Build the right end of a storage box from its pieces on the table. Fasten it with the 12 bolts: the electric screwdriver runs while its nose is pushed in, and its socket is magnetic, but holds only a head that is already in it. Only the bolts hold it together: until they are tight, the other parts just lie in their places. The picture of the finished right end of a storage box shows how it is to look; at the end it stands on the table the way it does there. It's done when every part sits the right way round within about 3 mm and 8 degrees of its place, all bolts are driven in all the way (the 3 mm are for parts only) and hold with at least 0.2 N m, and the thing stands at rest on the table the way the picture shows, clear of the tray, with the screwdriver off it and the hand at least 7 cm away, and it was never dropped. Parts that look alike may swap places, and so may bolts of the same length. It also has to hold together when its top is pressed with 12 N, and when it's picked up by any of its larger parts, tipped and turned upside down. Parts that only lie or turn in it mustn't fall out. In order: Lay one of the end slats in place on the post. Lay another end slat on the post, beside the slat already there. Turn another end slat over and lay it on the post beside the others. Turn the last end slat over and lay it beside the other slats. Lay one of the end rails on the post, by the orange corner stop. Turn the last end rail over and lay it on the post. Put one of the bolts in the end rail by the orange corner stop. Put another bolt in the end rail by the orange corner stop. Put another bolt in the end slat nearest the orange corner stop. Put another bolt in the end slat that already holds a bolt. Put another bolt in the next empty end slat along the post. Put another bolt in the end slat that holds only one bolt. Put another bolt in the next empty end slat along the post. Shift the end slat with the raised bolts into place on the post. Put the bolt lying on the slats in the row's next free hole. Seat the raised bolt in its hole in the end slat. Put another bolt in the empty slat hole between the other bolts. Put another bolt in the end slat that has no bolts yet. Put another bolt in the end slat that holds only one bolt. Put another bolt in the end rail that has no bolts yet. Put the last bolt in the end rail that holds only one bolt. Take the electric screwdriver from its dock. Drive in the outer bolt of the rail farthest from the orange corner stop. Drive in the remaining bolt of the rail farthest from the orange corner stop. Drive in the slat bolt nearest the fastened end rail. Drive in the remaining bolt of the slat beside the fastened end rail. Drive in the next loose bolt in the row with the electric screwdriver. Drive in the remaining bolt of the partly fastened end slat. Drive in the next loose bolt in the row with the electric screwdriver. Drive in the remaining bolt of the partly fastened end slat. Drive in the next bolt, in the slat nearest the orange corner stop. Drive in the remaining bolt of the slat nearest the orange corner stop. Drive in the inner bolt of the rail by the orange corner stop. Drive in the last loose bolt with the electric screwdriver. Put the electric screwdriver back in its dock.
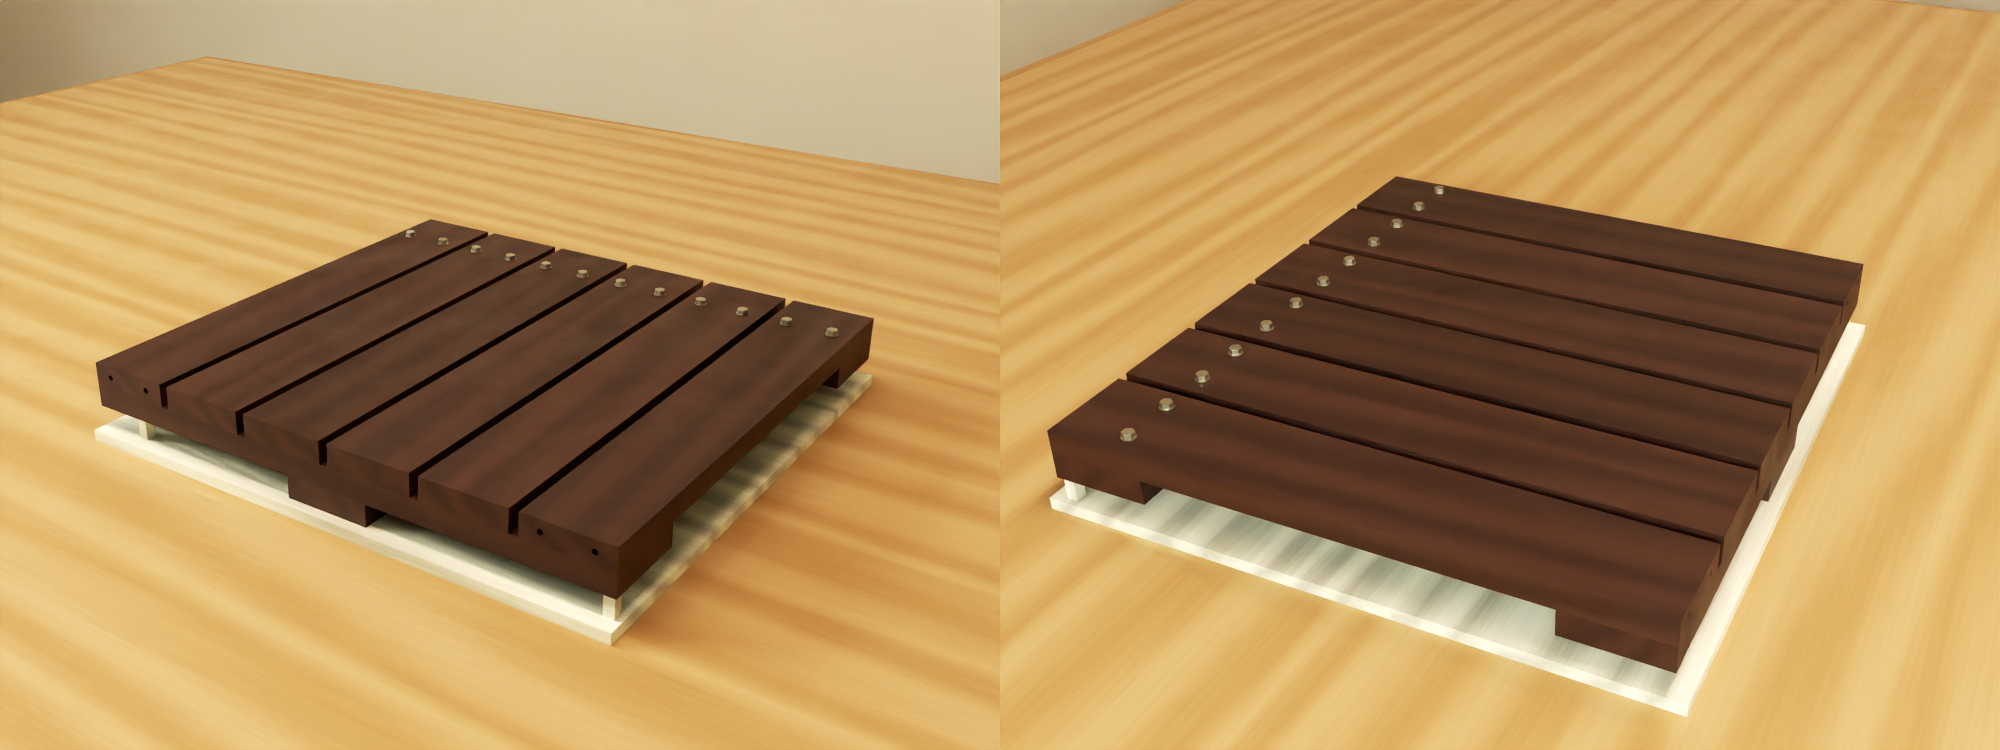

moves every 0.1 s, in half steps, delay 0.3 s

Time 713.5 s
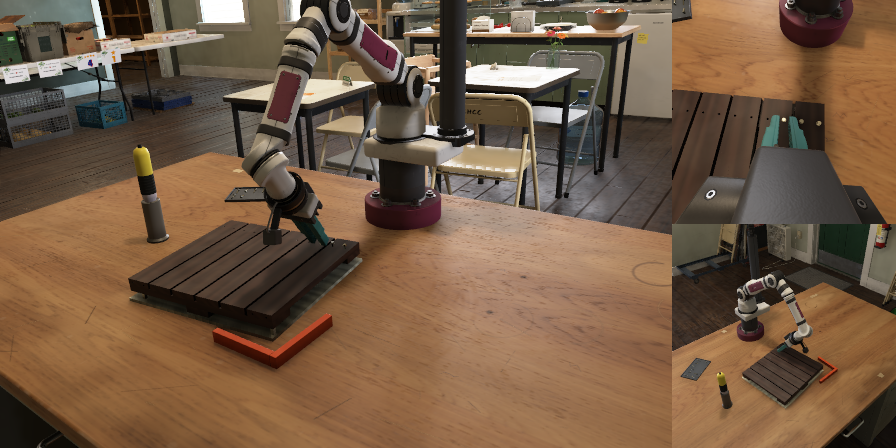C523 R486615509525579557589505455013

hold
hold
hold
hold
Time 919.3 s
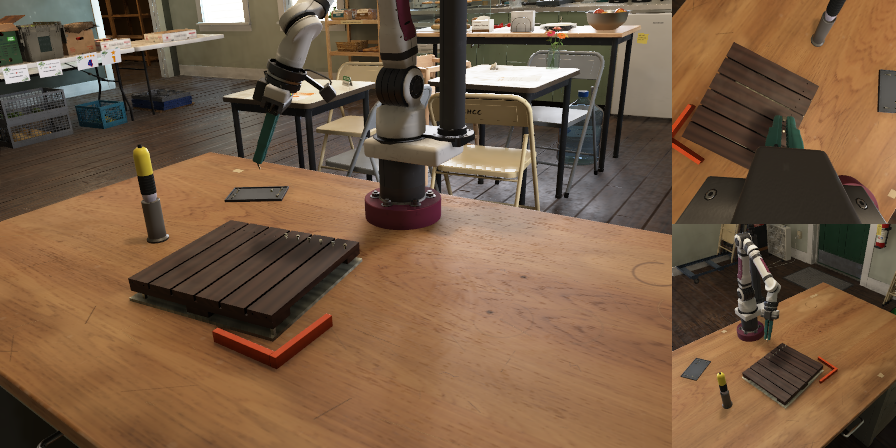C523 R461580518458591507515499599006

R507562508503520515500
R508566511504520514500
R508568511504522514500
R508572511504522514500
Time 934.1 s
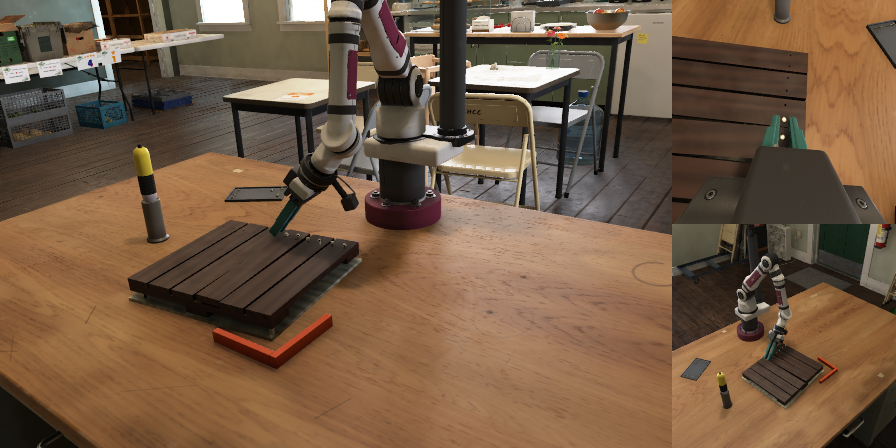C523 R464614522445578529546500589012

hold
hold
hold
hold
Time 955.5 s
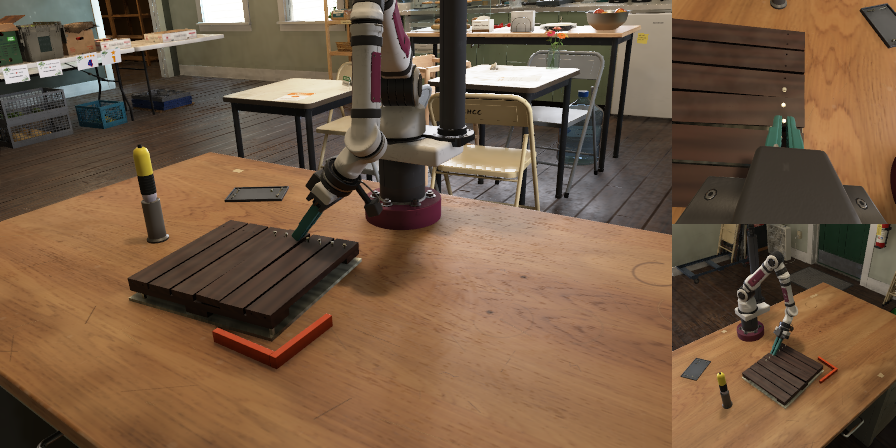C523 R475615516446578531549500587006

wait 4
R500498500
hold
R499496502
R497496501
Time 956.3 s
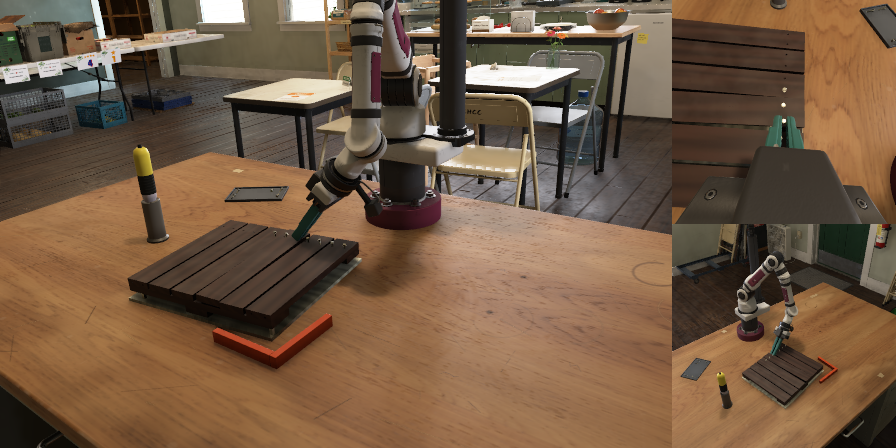C523 R475615516446578531549500587006

R498496499
R500496500
R502496501
hold
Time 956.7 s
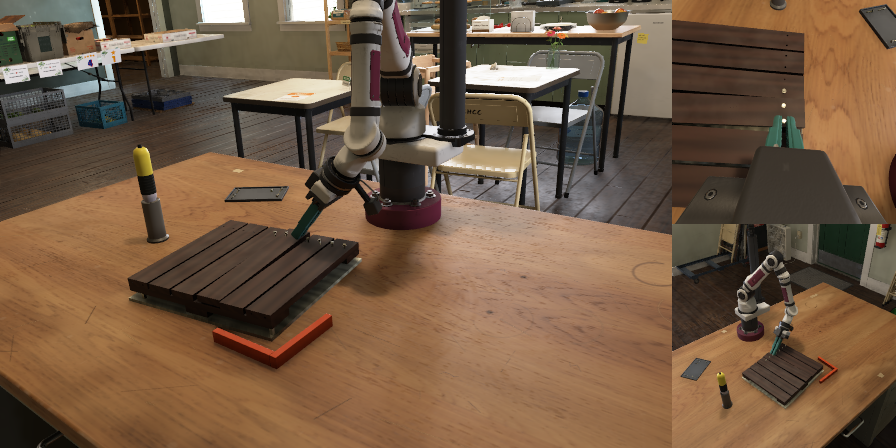C523 R474614517446578531549500587007

R500498500
hold
hold
hold
hold
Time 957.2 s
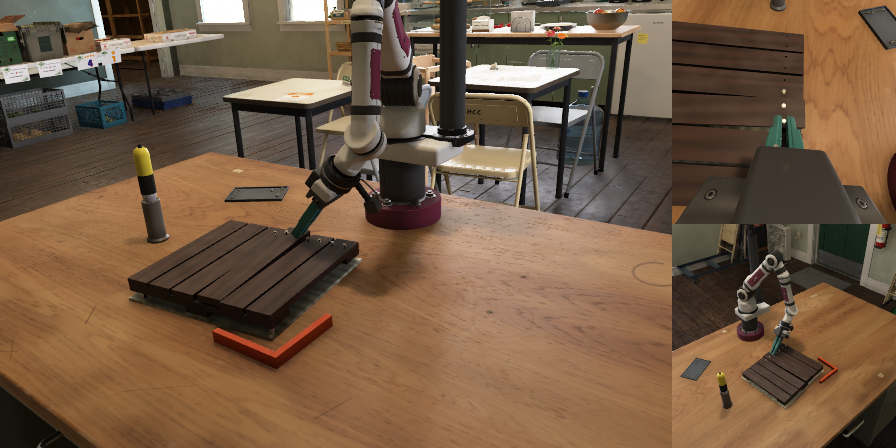C523 R475614517446578531549500587006

hold
hold
hold
hold
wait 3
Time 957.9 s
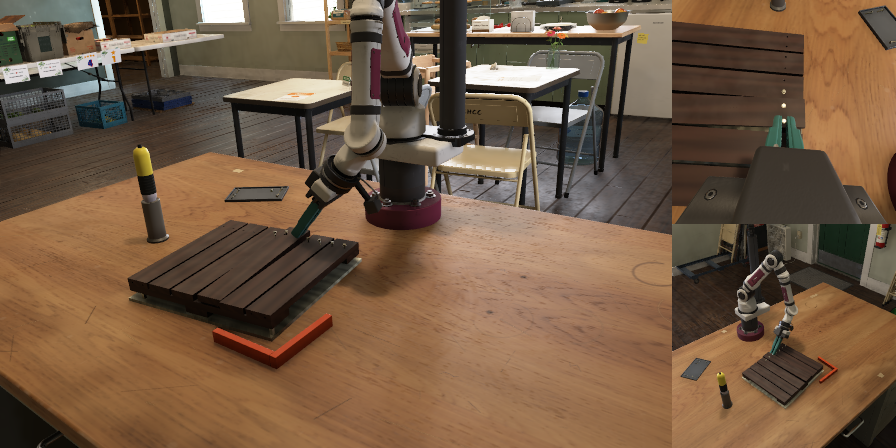C523 R475614517446578531549500587006

hold
hold
hold
hold
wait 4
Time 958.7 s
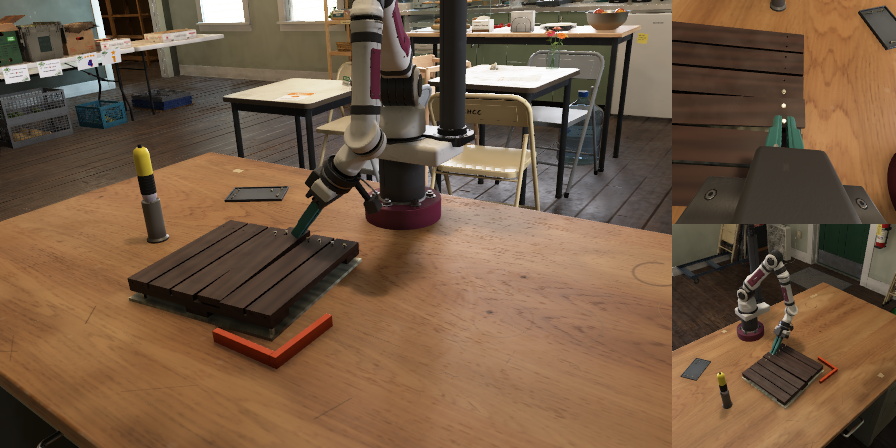C523 R475614517446578531549500587006

hold
hold
hold
hold
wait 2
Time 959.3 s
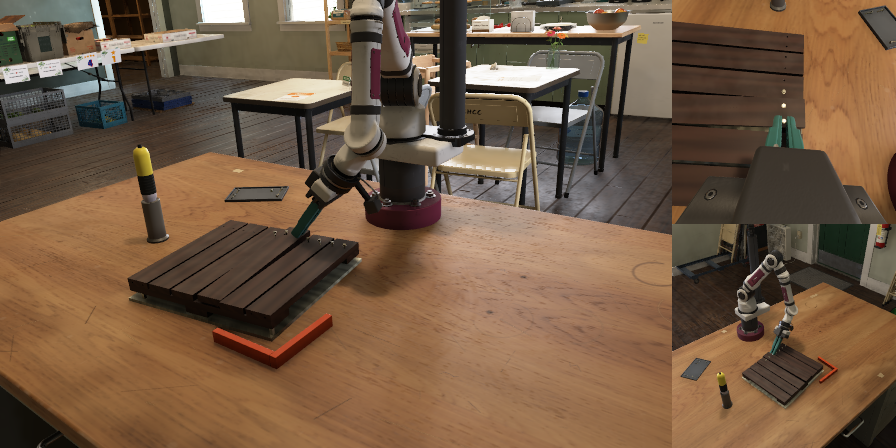C523 R475614517446578531549500587006

hold
hold
hold
hold
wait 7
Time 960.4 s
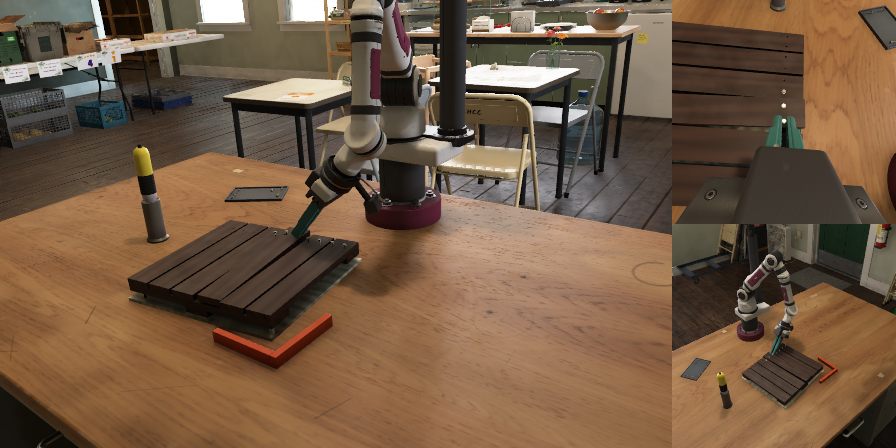C523 R475614517446578531549500587006

hold
hold
hold
hold
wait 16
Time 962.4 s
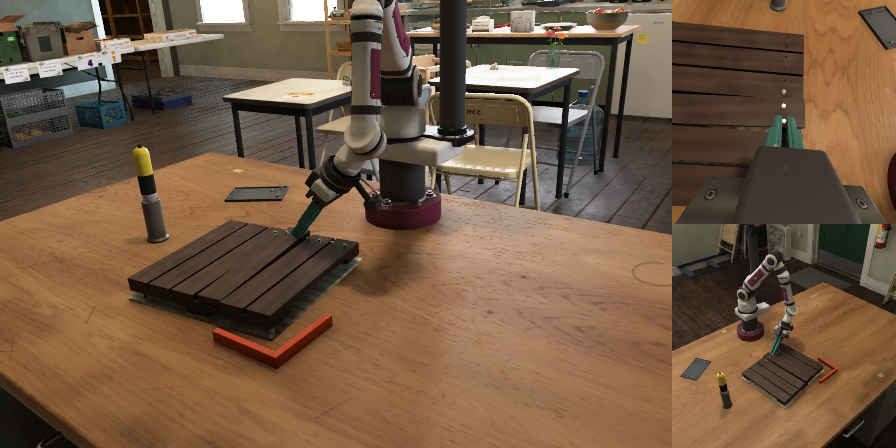C523 R475614517446578531549500587006

hold
hold
hold
hold
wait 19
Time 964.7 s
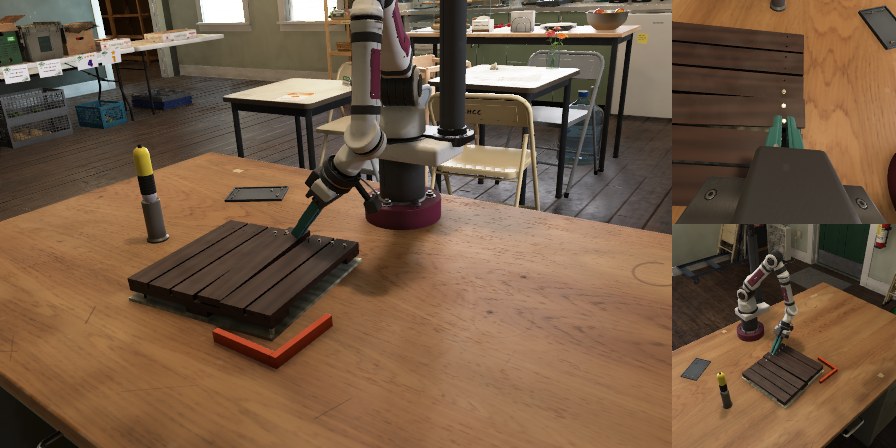C523 R475614517446578531549500587006

hold
hold
hold
hold
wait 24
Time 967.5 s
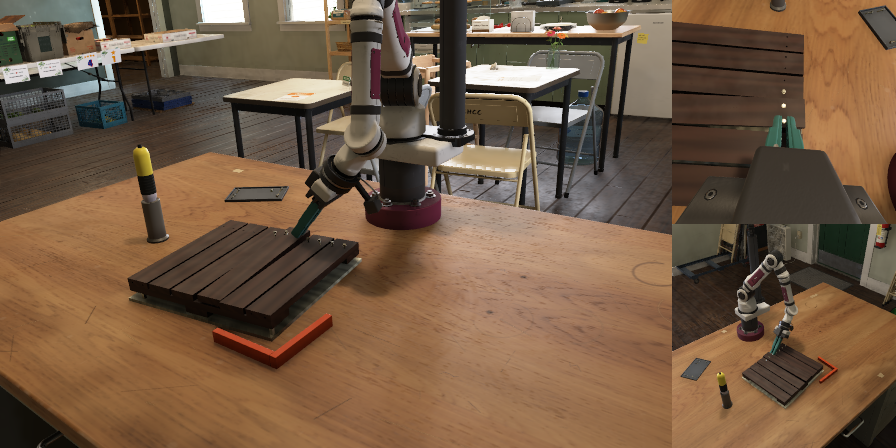C523 R475614517446578531549500587006

hold
hold
hold
hold
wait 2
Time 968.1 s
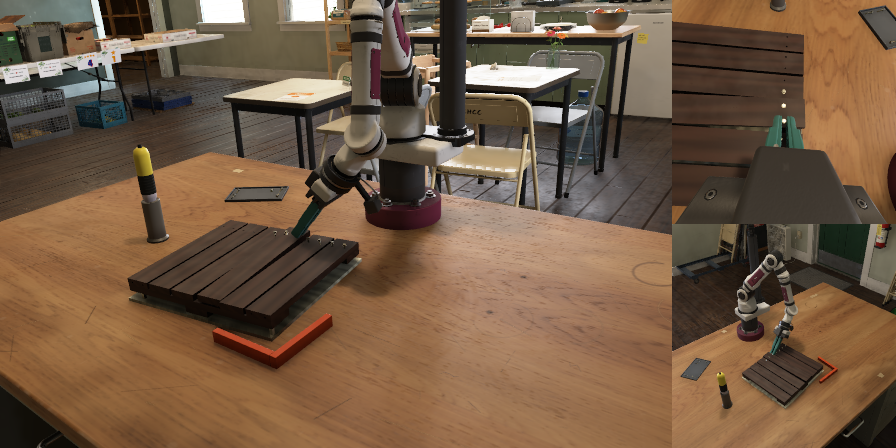C523 R475614517446578531549500587006

hold
hold
hold
hold
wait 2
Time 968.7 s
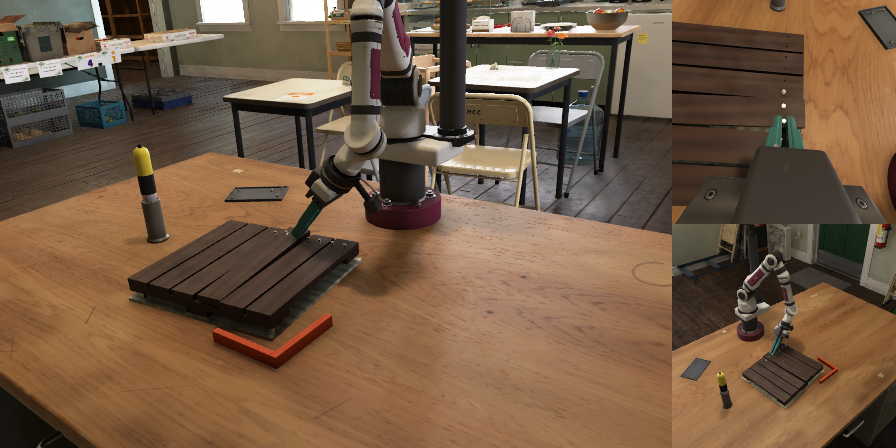C523 R475614517446578531549500587006

hold
hold
hold
hold
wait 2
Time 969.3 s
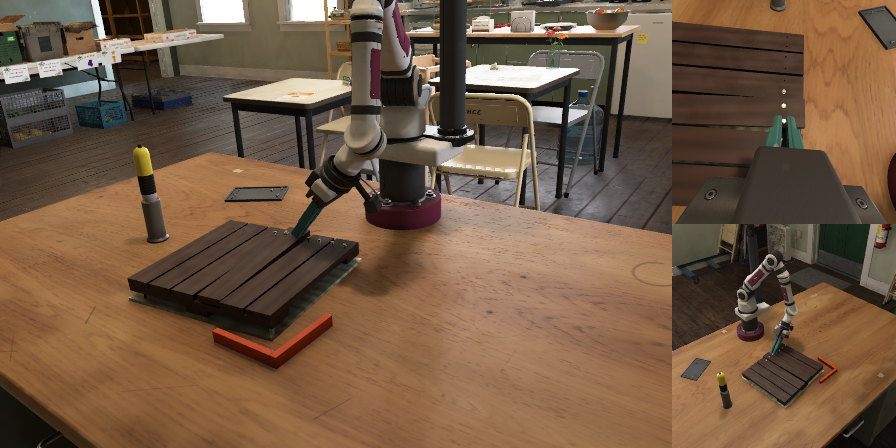C523 R475614517446578531549500587006

R501500498
hold
R504502497
R504504497
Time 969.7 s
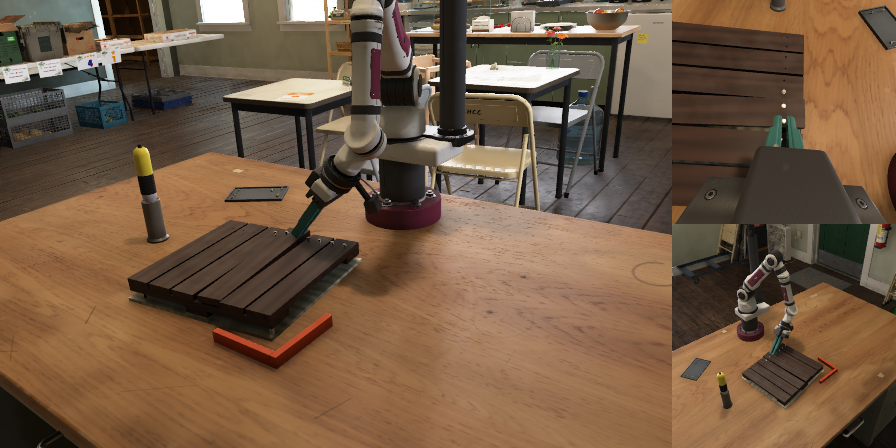C523 R475614517446578531549500587006

R502506497
hold
hold
hold
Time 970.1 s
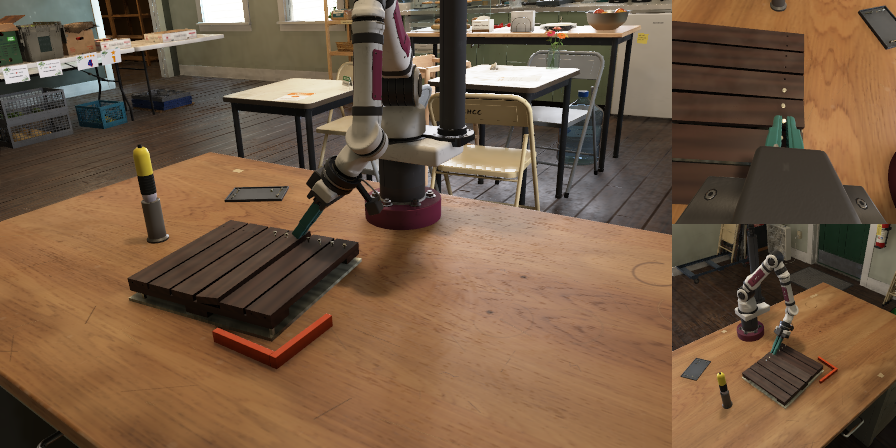C523 R475614516445578531549500587006

hold
hold
hold
hold
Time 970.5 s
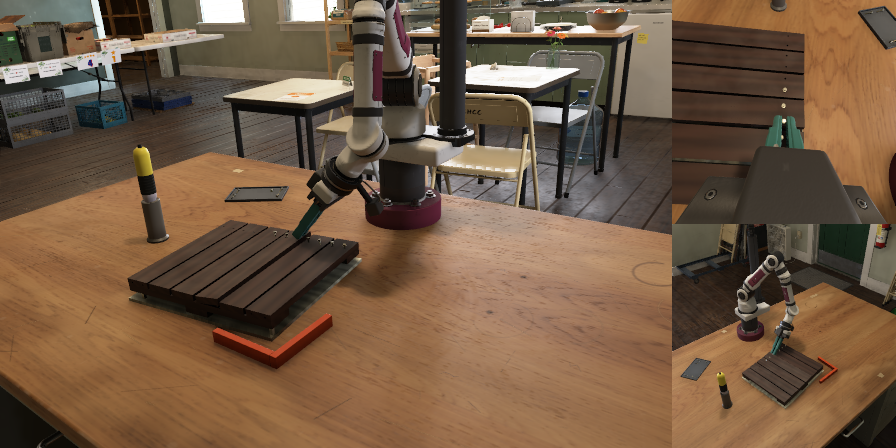C523 R475614516446578531549500587006

hold
hold
hold
hold
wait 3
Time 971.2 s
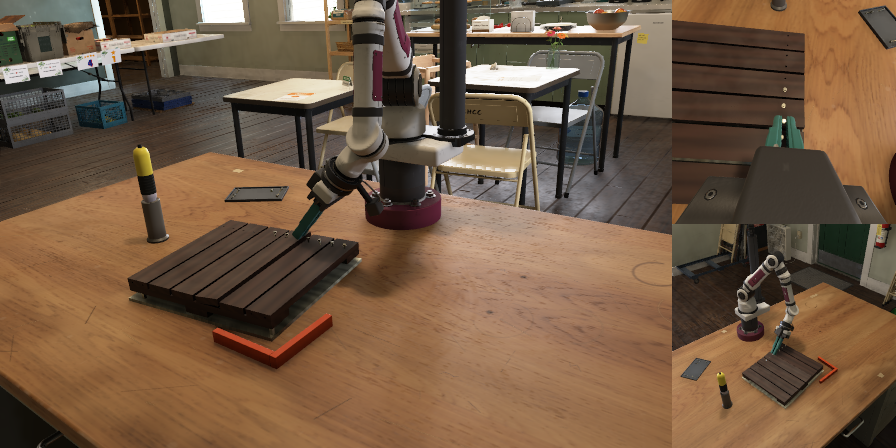C523 R475614516446578531549500587006

hold
hold
hold
hold
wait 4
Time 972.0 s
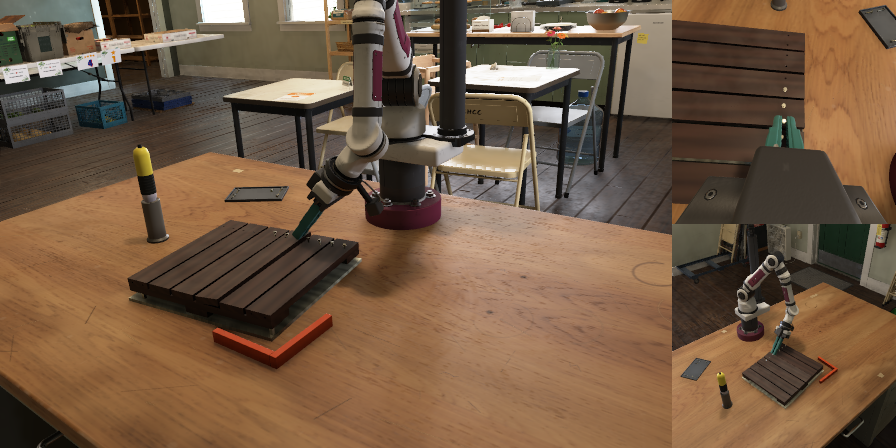C523 R475614516446578531549500587006

hold
hold
hold
hold
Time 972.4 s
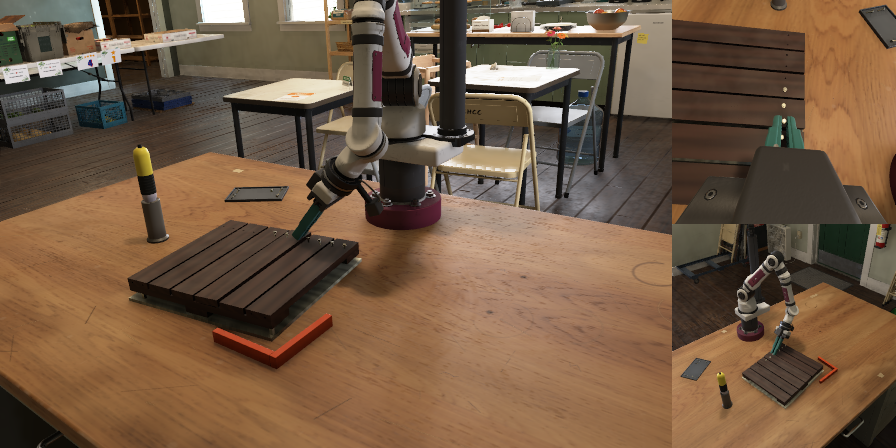C523 R475615516446578531549500587006

hold
hold
hold
hold
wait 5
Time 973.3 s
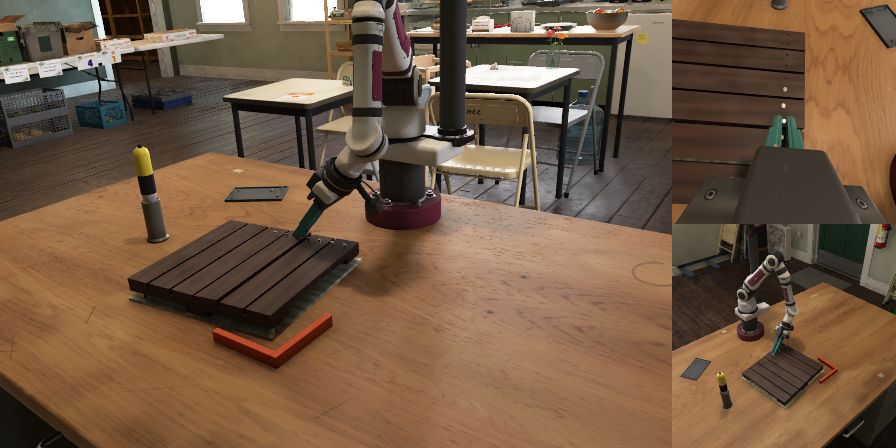C523 R475615516446578531549500587006

hold
hold
hold
hold
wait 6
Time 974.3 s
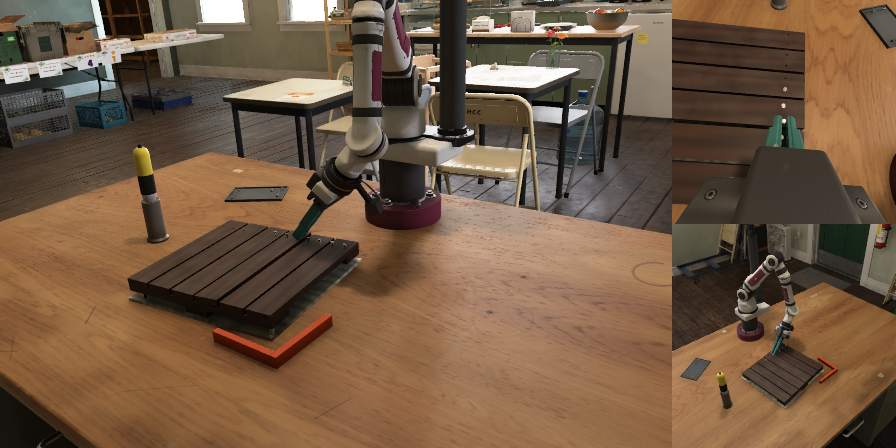C523 R475615516446578531549500587006

hold
hold
hold
hold
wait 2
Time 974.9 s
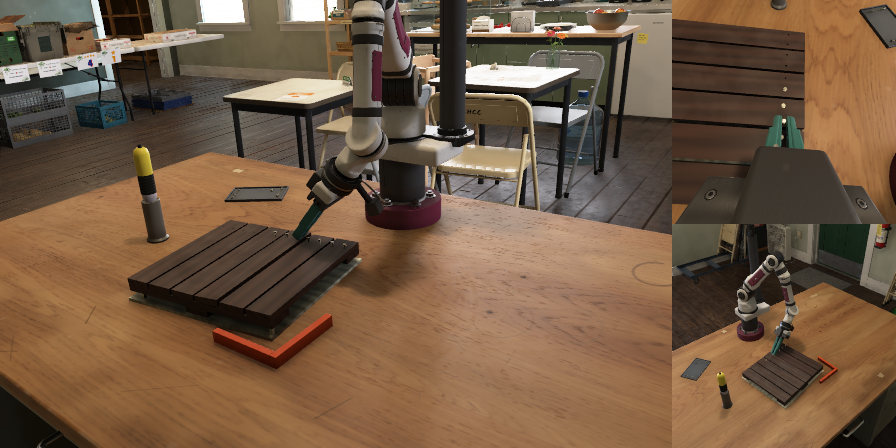C523 R475615516446578531549500587006

hold
hold
R500496500
R500494500
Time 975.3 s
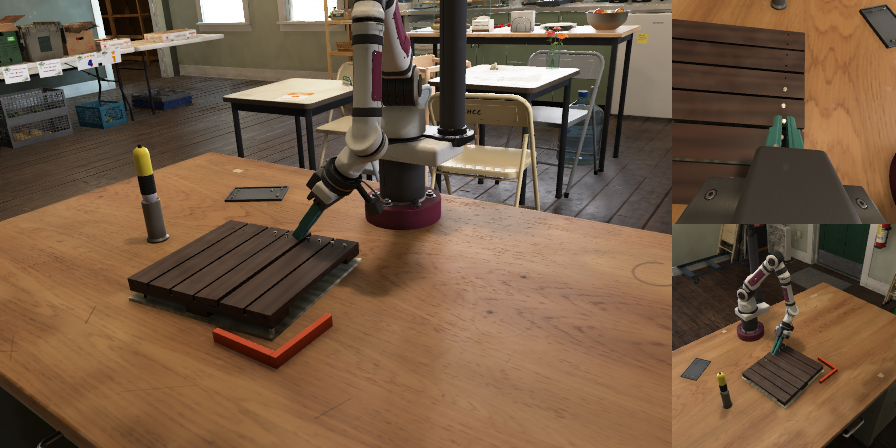C523 R475615516446578531549500587006

hold
R500500500
R500504500
hold
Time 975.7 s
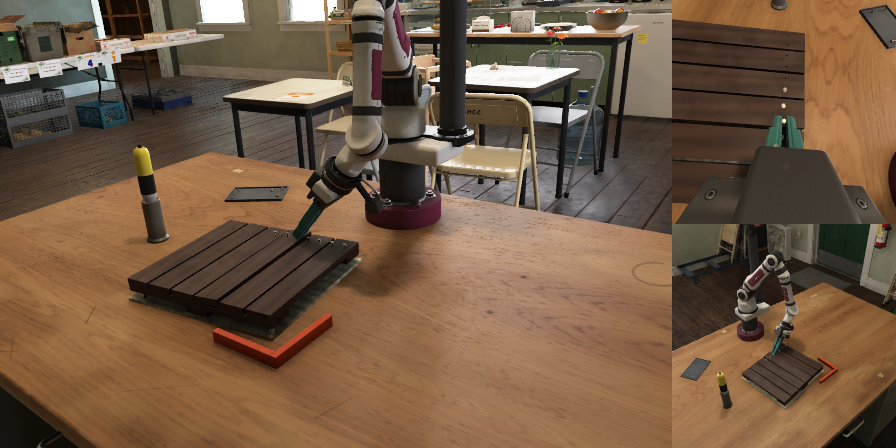C523 R475614516446578531549500587006

R503504499
hold
hold
hold
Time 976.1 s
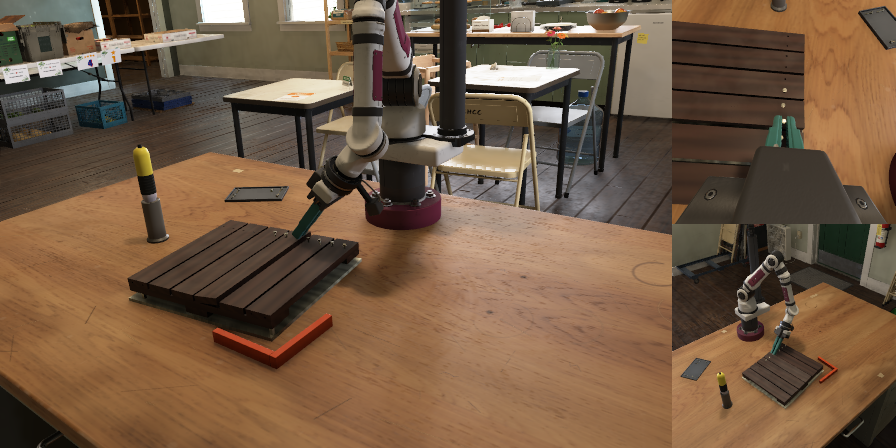C523 R475614516445578531549500587006

hold
hold
hold
hold
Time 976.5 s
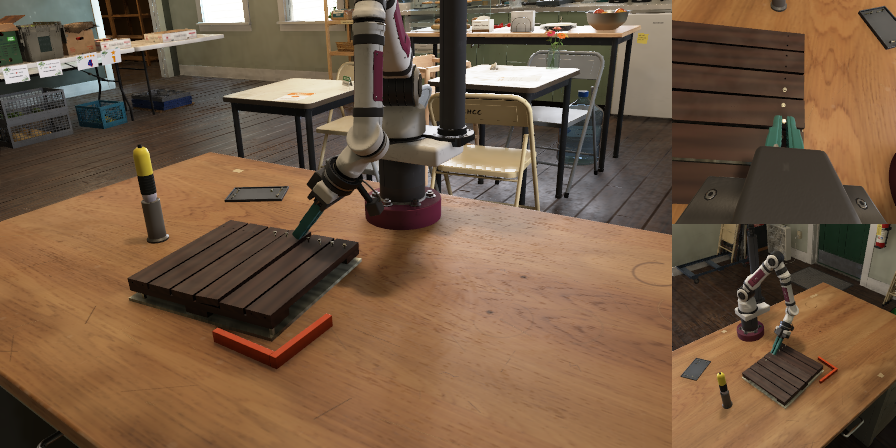C523 R475614516446578531549500587006

hold
hold
hold
hold
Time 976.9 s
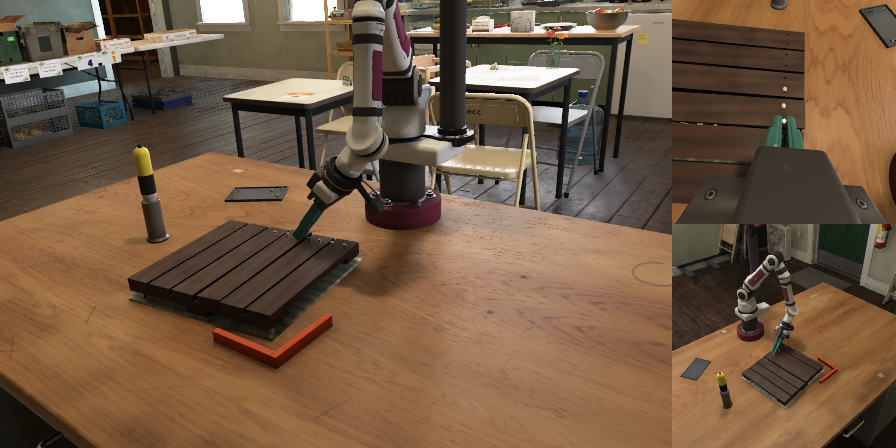C523 R475614516446578531549500587006

hold
hold
hold
hold
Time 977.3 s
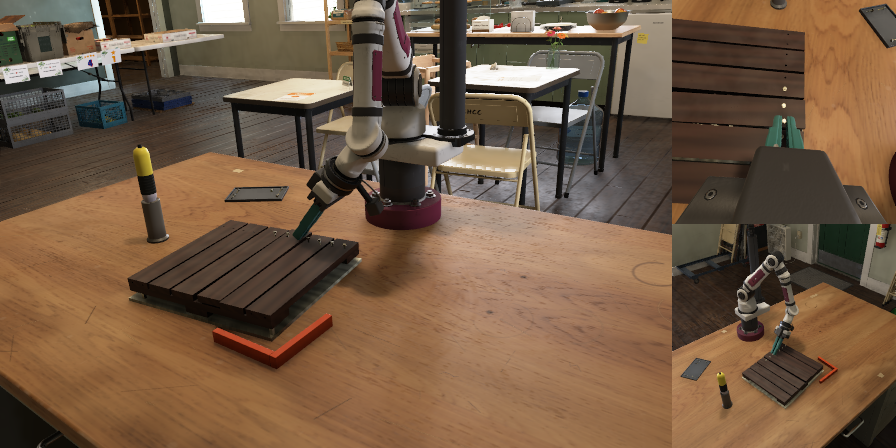C523 R475614516446578531549500587006

hold
hold
hold
hold
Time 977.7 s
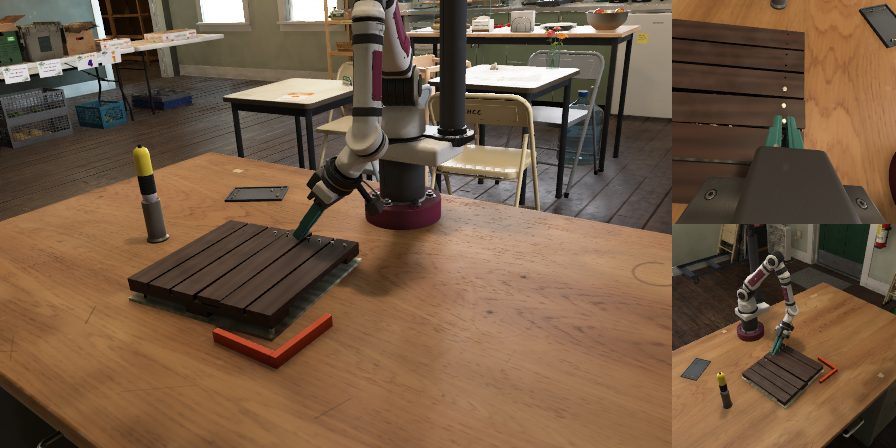C523 R475614516446578531549500587006

hold
hold
hold
hold
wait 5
